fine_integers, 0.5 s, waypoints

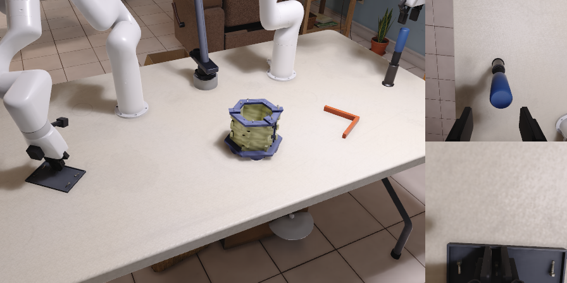R 294 -625 791, -17 13 -98, 65 76 -1, 11. L 305 697 1045, 0 0 -100, 10 -99 0, 56. Camera 1307 -566 1572, -72 33 -62, 42 91 0
29392,-62470,79079,-10222,-27528,-1019,1111,30505,69746,104458,-31366,-1594,8,5567

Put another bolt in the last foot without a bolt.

29398,-62465,79070,-10217,-27529,-1006,7,30505,69753,104461,-31375,-1427,2,5565
